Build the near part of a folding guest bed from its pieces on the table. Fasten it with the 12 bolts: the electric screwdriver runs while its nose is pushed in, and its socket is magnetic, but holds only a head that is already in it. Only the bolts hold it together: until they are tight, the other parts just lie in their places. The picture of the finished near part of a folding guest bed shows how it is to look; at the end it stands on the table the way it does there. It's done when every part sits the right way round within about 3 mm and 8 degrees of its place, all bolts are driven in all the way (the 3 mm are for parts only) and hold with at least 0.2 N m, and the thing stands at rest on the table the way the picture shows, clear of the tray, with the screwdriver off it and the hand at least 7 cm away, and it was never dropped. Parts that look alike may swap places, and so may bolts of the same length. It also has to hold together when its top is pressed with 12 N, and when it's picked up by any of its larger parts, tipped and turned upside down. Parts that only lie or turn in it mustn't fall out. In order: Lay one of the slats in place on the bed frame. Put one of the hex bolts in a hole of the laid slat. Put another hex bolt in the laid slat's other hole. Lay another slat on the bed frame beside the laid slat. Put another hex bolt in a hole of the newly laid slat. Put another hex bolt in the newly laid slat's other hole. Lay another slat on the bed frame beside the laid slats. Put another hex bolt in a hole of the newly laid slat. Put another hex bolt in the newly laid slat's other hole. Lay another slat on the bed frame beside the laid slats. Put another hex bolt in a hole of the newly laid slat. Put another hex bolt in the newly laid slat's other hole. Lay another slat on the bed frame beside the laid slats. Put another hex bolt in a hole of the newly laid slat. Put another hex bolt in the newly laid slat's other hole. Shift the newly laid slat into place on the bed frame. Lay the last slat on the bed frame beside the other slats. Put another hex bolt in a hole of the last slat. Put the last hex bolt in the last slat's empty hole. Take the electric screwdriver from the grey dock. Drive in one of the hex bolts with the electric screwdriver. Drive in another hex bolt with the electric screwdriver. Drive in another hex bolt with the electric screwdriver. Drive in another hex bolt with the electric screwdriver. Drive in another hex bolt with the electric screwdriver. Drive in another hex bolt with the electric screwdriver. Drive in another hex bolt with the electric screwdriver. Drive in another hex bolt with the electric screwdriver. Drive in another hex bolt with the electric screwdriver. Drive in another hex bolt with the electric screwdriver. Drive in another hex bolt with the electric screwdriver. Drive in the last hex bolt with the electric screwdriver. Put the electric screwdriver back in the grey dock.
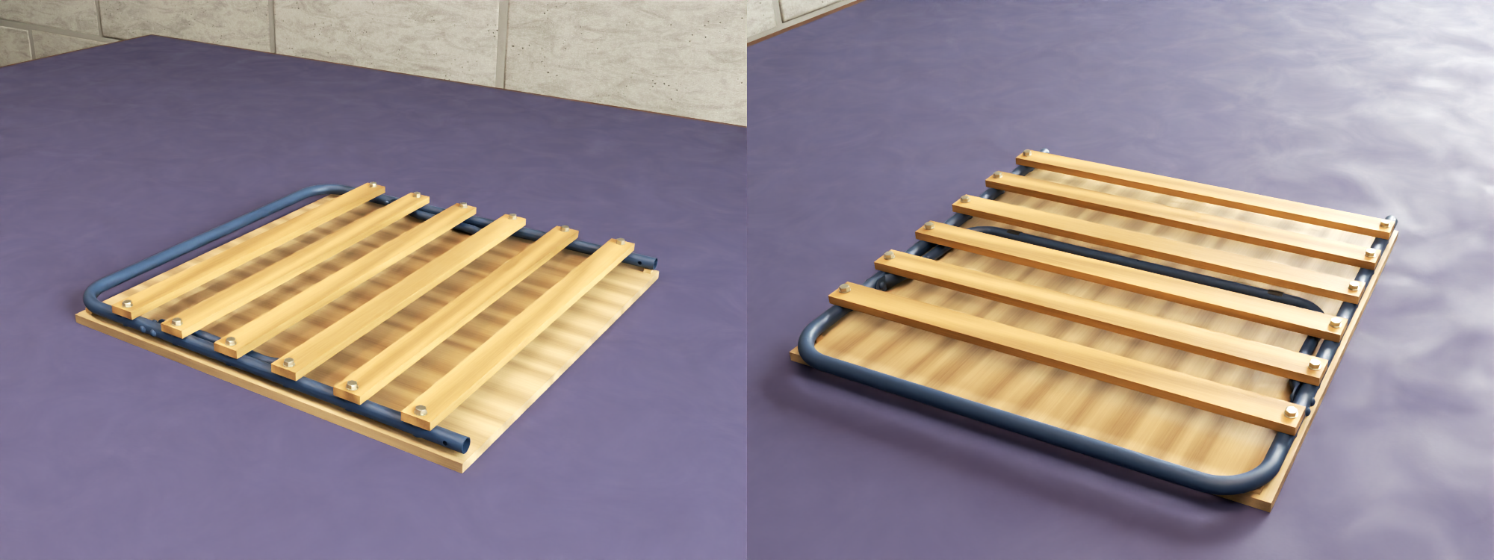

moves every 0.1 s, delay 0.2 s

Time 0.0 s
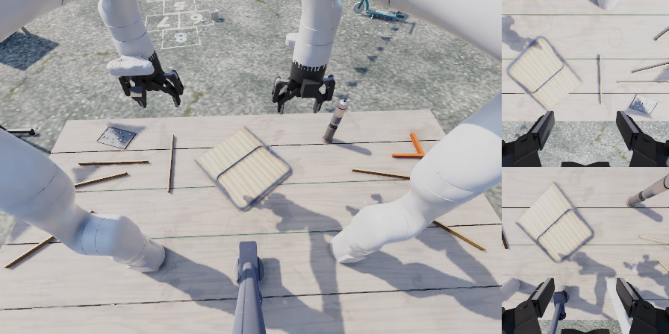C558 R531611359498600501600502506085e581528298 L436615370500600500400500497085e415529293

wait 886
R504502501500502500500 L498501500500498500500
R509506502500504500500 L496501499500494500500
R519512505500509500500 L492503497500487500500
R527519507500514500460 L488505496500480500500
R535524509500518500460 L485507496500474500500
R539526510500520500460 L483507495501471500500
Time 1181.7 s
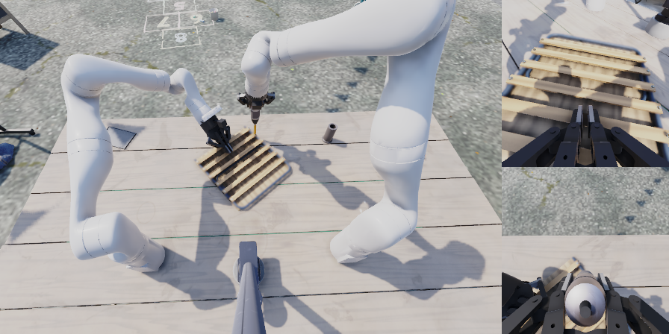C558 R504656413497589545600501506037e557542337 L476696388555567450438492422007e388600379

hold
hold
hold
hold
hold
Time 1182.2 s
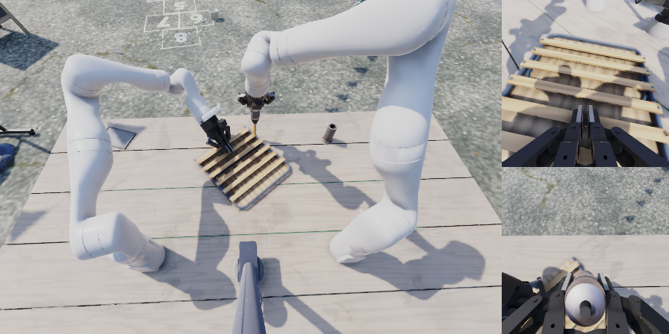C558 R504656413497589545600501506037e557542337 L476696388555567450438492422007e388600379

R500500500
R500502500
R500503500
R500505499
R500506499
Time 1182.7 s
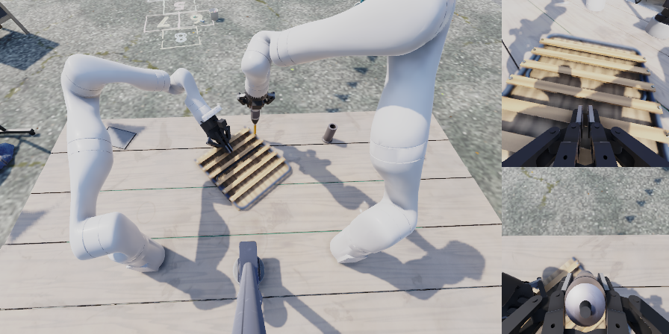C558 R504656413497590544600501506037e557542337 L476696388555567450438492422007e388600379

hold
R500505500
hold
hold
R501504499
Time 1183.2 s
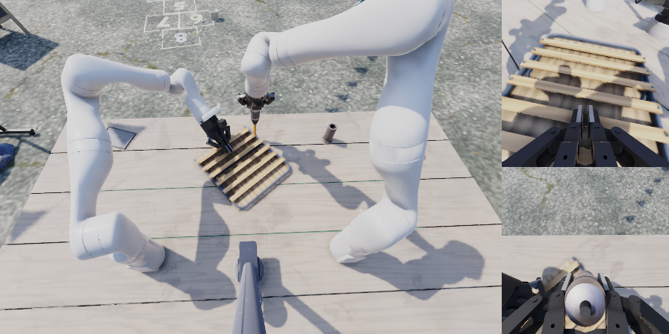C558 R503657413497590544600501506037e557543338 L476695388555567450438492422007e388600379

hold
hold
hold
R500504499
hold
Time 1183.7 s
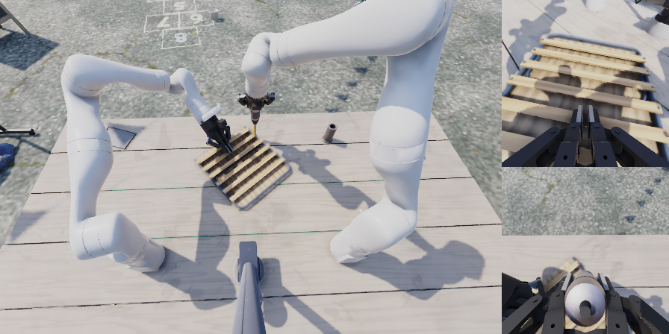C558 R504657413496589545600501506037e557542337 L476695388555567450438492422007e388600379

hold
R500504500 L500501500
L499503500
L499505500
R500504500 L499505501
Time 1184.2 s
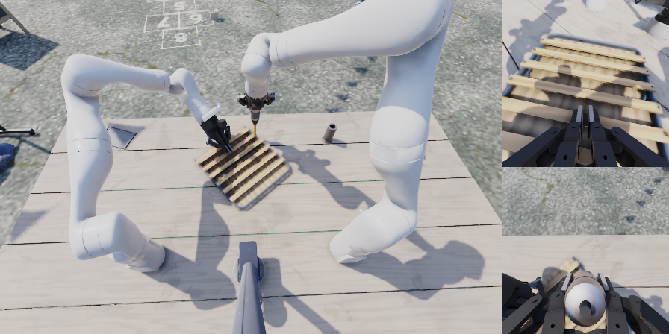C558 R503657413497589545600501506037e557543338 L476696388555567450438493422007e388600379

R500504500 L498506501
hold
hold
R500504500
hold
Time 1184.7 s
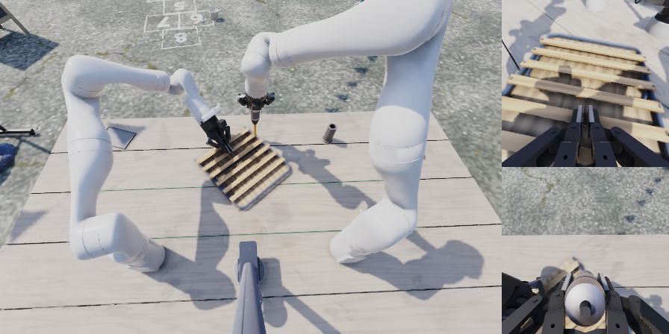C558 R503657413497590544600501506037e557543338 L476696389555567450438493422007e387601379

hold
hold
R501504499
hold
hold
